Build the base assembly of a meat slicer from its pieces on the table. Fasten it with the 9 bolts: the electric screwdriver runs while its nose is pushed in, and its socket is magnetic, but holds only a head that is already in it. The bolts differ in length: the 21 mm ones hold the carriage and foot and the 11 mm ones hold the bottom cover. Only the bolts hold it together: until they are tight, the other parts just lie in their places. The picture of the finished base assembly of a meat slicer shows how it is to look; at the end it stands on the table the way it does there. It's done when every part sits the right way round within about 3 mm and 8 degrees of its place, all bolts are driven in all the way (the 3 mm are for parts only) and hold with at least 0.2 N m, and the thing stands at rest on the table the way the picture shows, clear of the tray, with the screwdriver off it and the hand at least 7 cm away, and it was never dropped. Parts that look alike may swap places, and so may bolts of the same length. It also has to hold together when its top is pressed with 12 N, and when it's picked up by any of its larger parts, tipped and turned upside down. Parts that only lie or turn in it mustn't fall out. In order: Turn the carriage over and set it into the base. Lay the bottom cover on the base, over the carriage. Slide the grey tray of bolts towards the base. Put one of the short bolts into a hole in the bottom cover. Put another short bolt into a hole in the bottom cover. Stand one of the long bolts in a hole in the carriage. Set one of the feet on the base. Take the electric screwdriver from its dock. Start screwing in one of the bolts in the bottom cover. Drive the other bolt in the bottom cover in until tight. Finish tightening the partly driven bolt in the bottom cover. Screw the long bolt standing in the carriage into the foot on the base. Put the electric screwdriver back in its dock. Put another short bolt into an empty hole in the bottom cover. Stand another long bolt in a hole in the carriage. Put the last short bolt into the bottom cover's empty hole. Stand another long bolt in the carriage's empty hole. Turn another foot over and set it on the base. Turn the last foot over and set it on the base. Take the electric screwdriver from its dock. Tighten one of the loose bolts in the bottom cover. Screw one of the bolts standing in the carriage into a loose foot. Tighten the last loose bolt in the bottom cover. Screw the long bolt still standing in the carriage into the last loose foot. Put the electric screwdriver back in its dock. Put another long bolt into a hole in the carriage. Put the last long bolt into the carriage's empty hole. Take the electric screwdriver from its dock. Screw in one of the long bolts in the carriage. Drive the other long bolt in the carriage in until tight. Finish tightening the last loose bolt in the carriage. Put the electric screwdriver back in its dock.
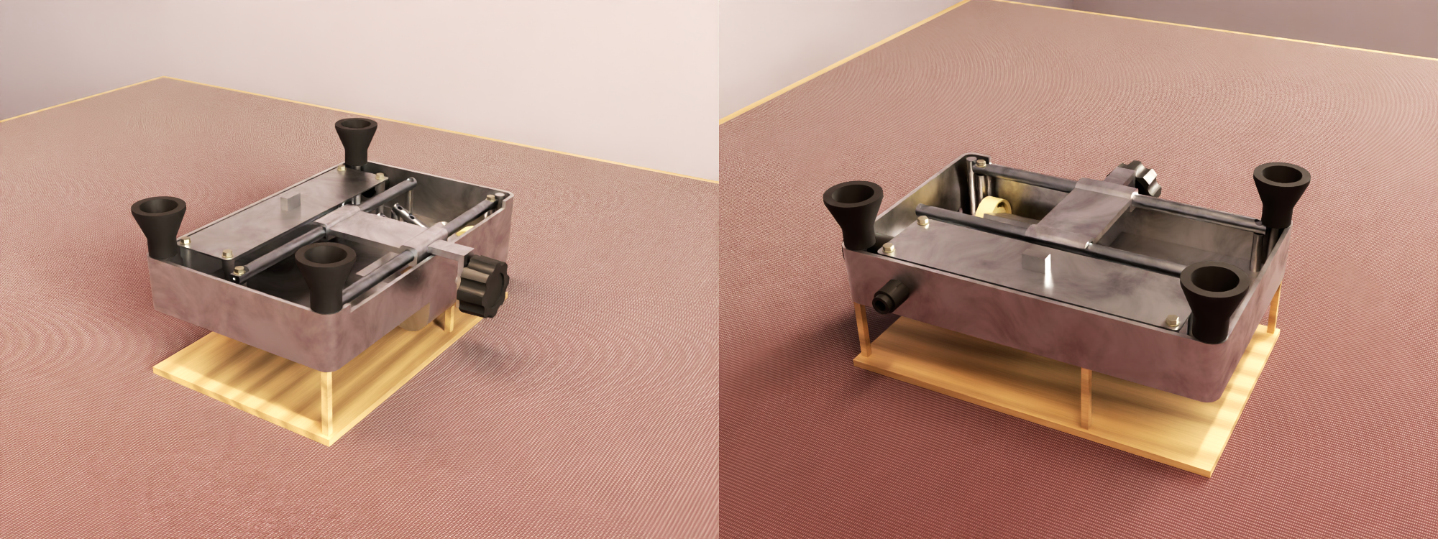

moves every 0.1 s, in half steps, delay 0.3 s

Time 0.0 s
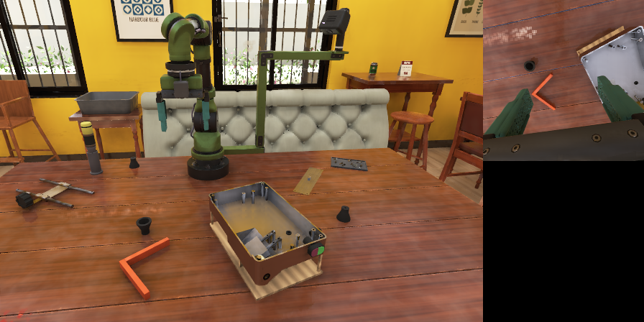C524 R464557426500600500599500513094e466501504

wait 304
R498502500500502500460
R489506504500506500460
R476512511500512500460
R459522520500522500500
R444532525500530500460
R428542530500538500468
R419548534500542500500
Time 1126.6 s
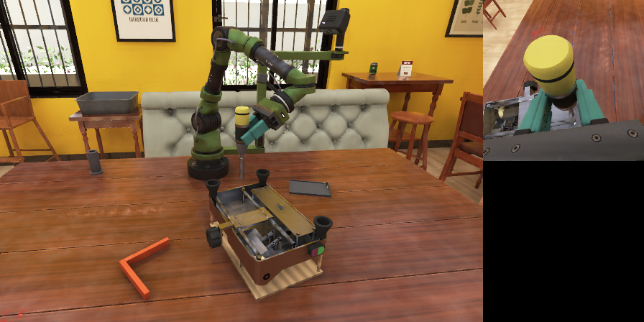C524 R499565431425558468461500592037e488505498

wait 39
R500500500
R502510502
R504522501
R506530501
R505532503
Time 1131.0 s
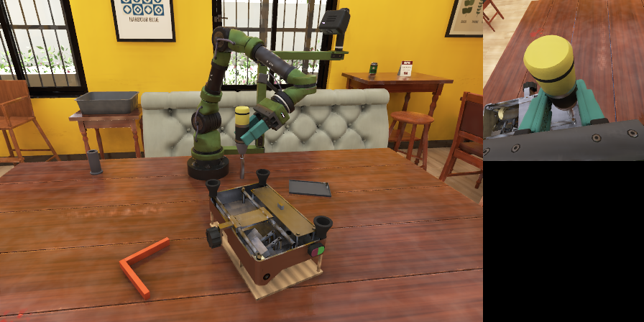C524 R499565431424558469462501592037e488505498

R503522504
R502510502
R502506500
R500506500
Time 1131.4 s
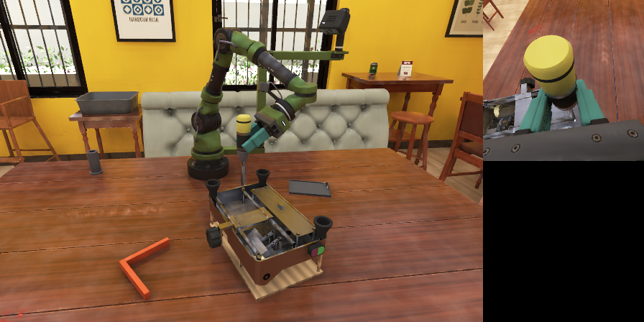C524 R500571431424557469462501592037e490506496

R500504500
R500504500
R498504500
R498504500
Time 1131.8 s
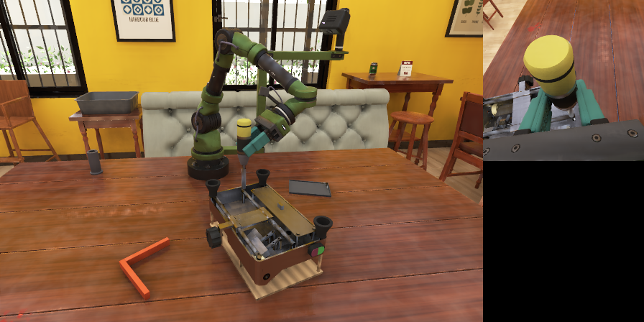C524 R500573431424557468462501592037e491507495

hold
hold
hold
hold
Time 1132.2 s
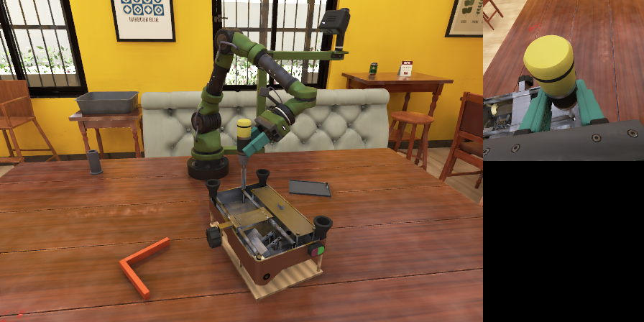C524 R500573431424557468462501592037e491507495

hold
R500504500500494502500
R500504500500482502500
R500502498500470500500
R500502498500466500500
R500502500500466500500
R500502498500466500500
R500502498500466500500
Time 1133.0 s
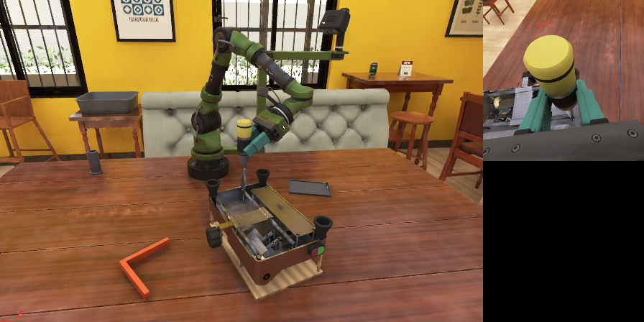C524 R501573431429557459450500587037e488505498

R500502500500468500500
R500502500500468500500
R502500498500466502500
R502500500500466502500
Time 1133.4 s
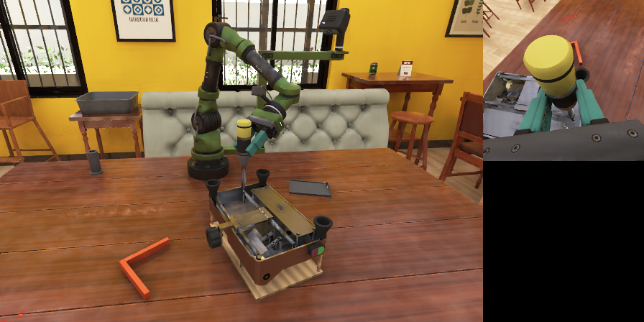C524 R501573431442557442429500570037e480502505

R500500500500468502500
R500500498500468500500
R500500498500466500500
R500500500498466502500
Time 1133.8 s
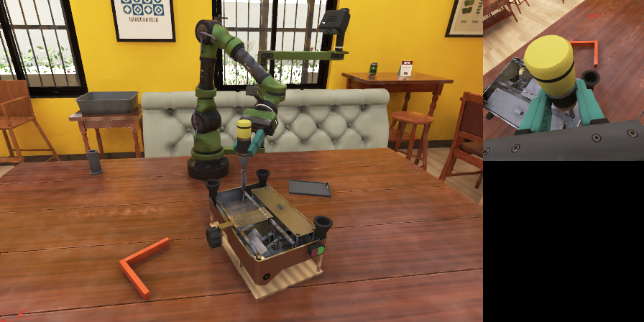C524 R501574431459557429413500550037e472500512

R500500500498468502500
R500500500500474502500
R500500500500486502500
hold
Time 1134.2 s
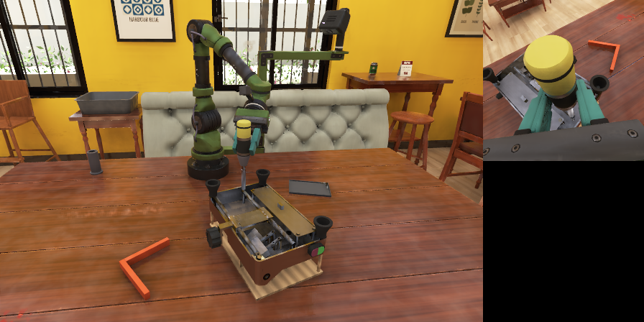C524 R501574430479557421403501525037e464500520

hold
hold
hold
hold
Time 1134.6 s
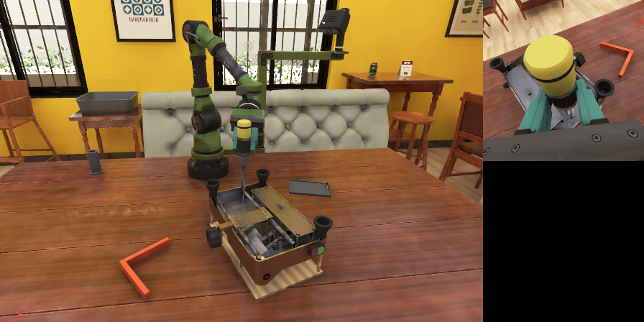C524 R502574430489557419401500513037e460500524

R498498498
R498494498
R500492500
R500490500
R498490500498506502500
R498494500500520500500
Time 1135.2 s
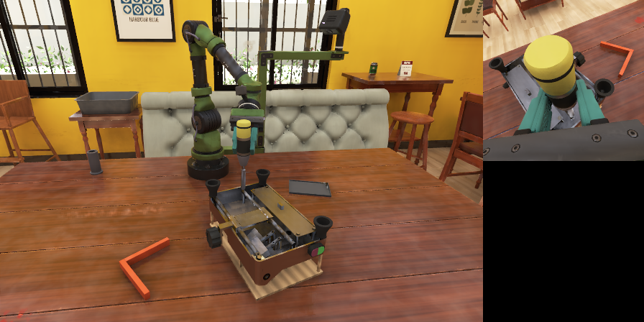C524 R501574430489558419401501513037e460500524

R500496500500530500500
R500498500498532500500
R500498500498534500500
R498498500500534500500
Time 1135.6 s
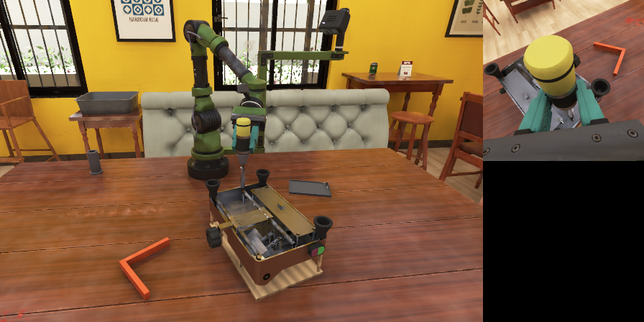C524 R501572430481558421403500524037e461500522

R498498500500532500500
R500500500500532500500
R500500502500534500500
R500498502498534500500
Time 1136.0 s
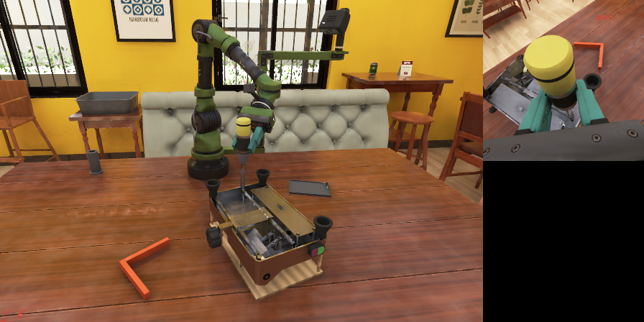C524 R501572430461557428412500548037e470500515

R500498502498534500500
R498500500500534500500
R498500500500532500500
R498498500500532500500
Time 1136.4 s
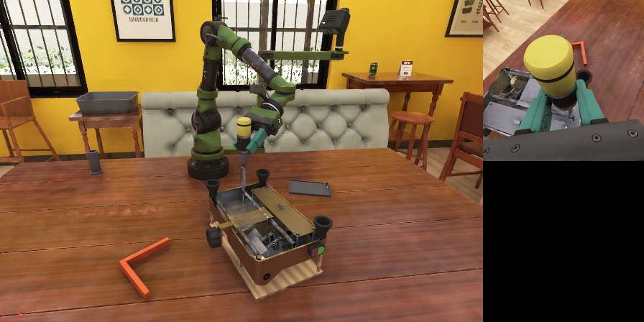C524 R501572431443557441428500569037e478501507

R500498500500534500500e536514477
R500498500500534500500
R500500502498526500500
R498504500
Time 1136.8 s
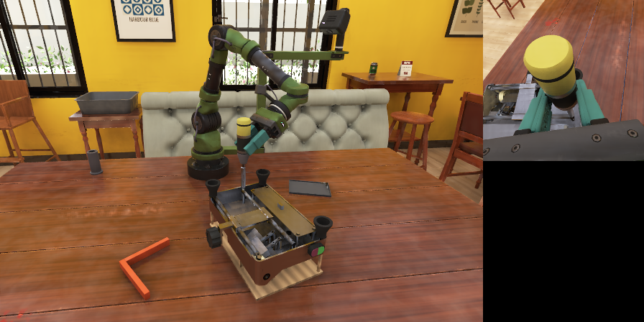C524 R500572431430558457448500585037e485504500

R500504500500502502500
R500504500
R500504500
hold
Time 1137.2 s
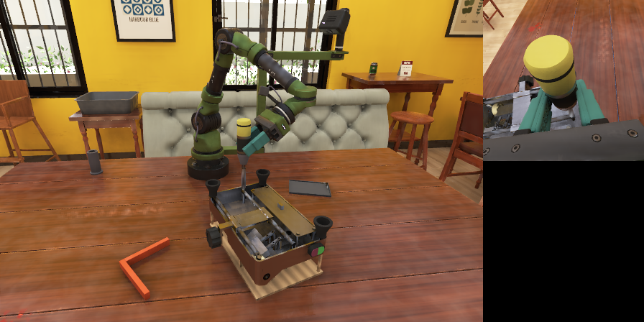C524 R500573431425557468462501592037e490507496

R500500500500494500500
R500500500500480500500
R502500500500470502500
R502500500500466502500
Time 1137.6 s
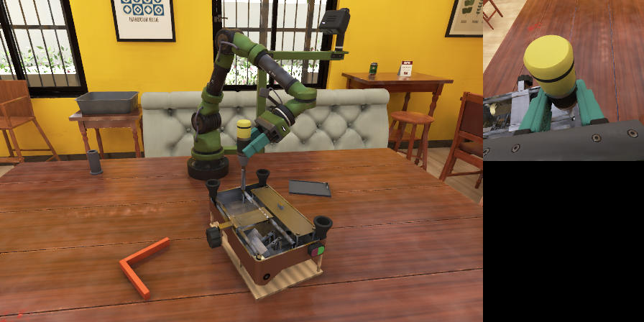C524 R500574431425557468461500592037e491507495

R500500500500466500500
R500500500500466500500
R500500500500468502500
R500500498500468502500
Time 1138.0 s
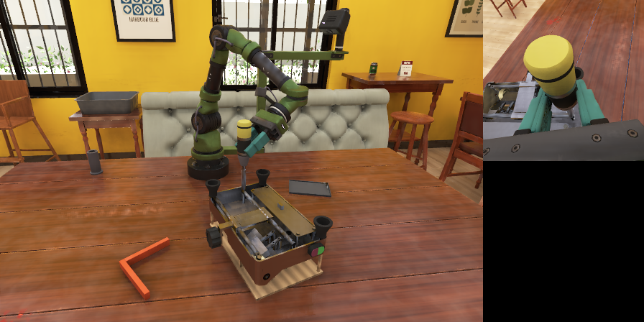C524 R501574431434557452441500581037e486504500

R500500498500466502500
R500500500500466502500
R500500500500468502500
R500500498500468500500
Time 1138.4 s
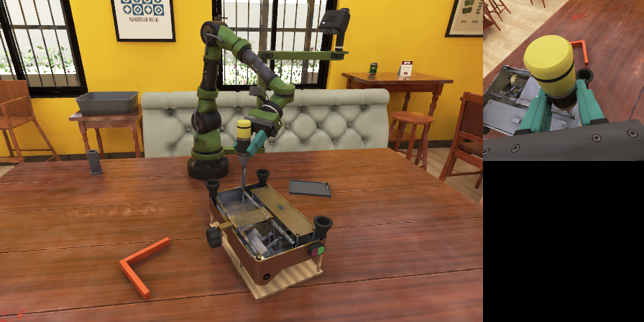C524 R501574431449557436422500563037e478501507

R500500498500466500500
R500500500500466502500
R500500500498468502500
R500500498498468502500
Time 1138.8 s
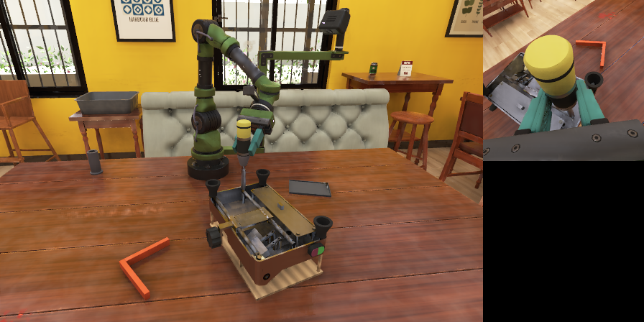C524 R501574430467558425409501541037e470500514

R500500500500474502500
R500500500500488502500
hold
hold
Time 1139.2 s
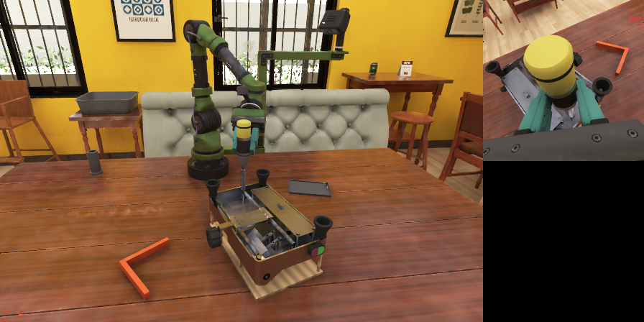C524 R501574430487557419401500516037e461500522

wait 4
R498498500
R500496500
hold
hold
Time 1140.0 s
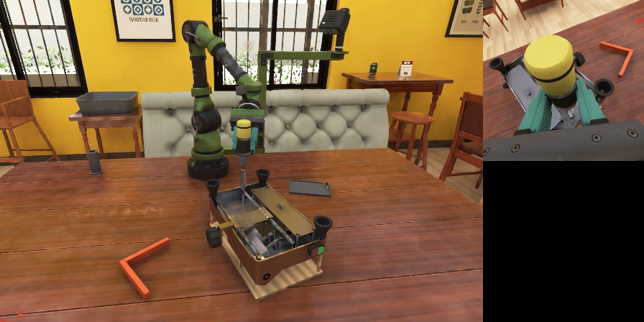C524 R502574430489557419401500513037e460500523

hold
hold
hold
hold
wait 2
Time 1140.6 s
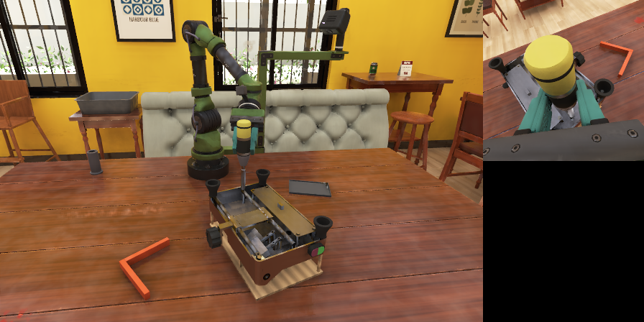C524 R502574430489558419401500514037e460500523

hold
hold
R498498500
R498496500
R500496500
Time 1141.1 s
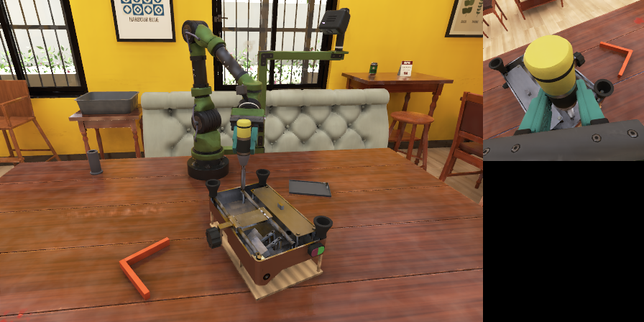C524 R502573430489557419401500514037e460500523

hold
hold
hold
hold
hold
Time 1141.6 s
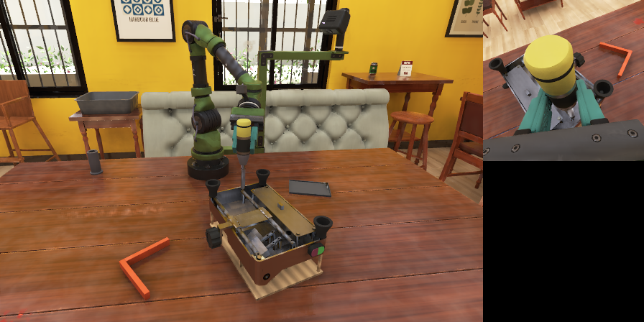C524 R501573430489557419401500514037e460500523

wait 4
R500496500
R500492500
R500490500
R500492500
hold
hold
hold
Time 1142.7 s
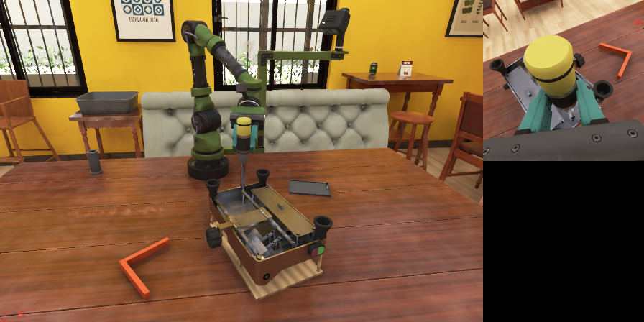C524 R501572430489557419401500514037e459501524

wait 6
R500496500
R500484498
R499470496
R501466494
R501468494
R499480496498500498500
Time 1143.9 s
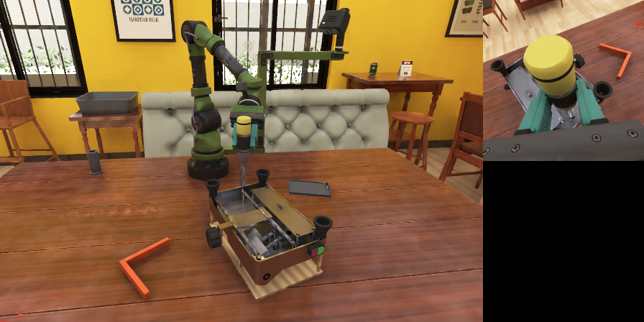C524 R501570430489558419401500514037e458501524

hold
hold
hold
hold
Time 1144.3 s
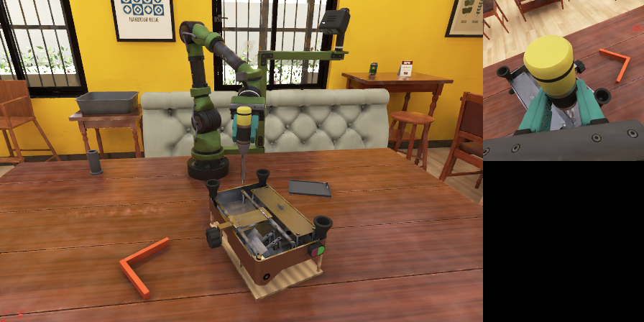C524 R501564429489557419401500513037e457501526

hold
hold
hold
hold
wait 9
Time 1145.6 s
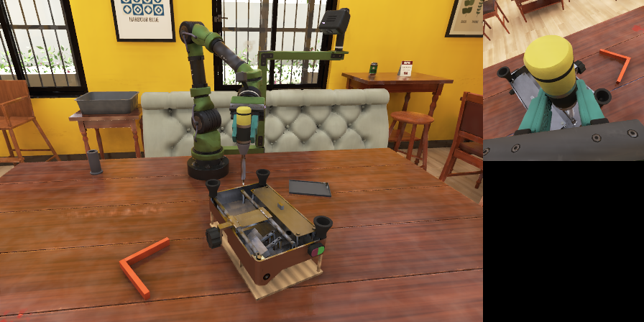C524 R501564429489557419401500513037e457501526

hold
hold
hold
hold
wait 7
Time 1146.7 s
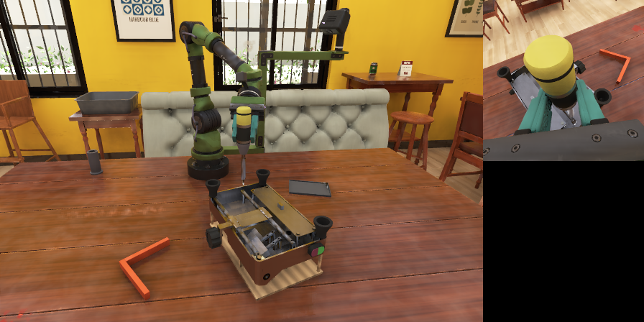C524 R501564429489557419401500513037e457501526

hold
hold
hold
hold
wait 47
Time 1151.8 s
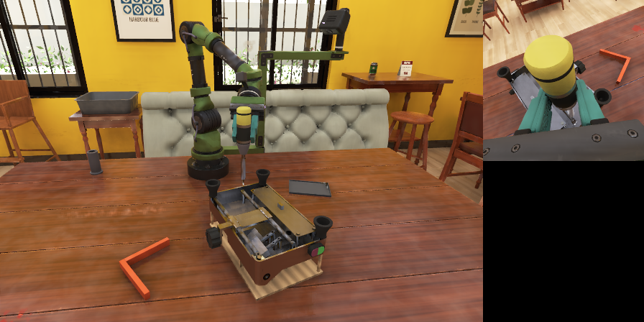C524 R501564429489557419401500513037e457501526

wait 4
R503494504
R510486508500504500500
R519478517500510500500
R534472526500518500500
R543472534500522500500
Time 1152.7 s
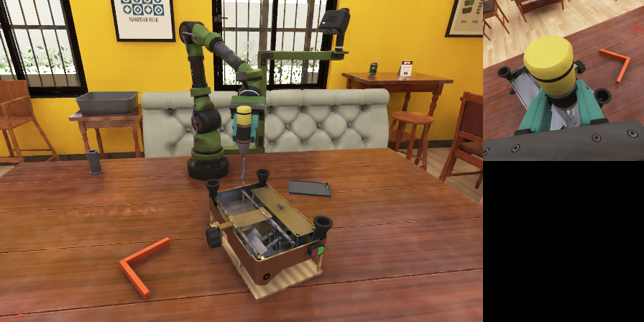C524 R502564429489557419401500514037e457501526

R548478540500524500500
R544490536500522500500
R532498527500518500500
R519502517498510500500
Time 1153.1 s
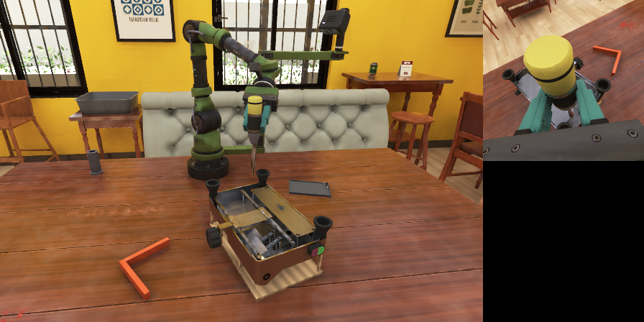C524 R510558436477558421404500528037e461500523

hold
hold
hold
hold
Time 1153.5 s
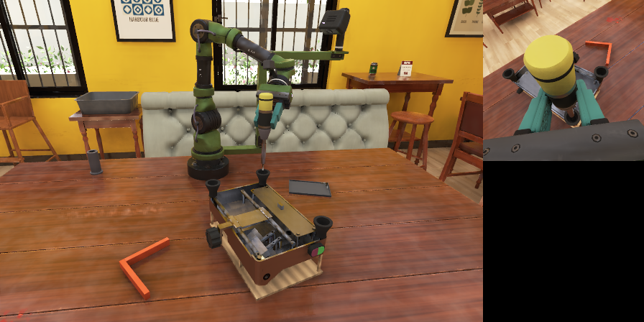C524 R516558441469557424408500538037e468500518

hold
hold
hold
hold
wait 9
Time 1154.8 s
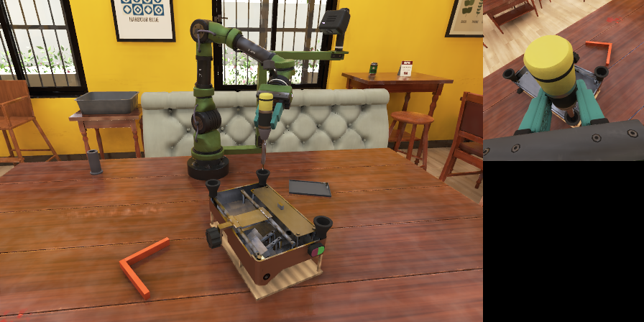C524 R516558441469557424408500538037e468500518

hold
hold
hold
hold
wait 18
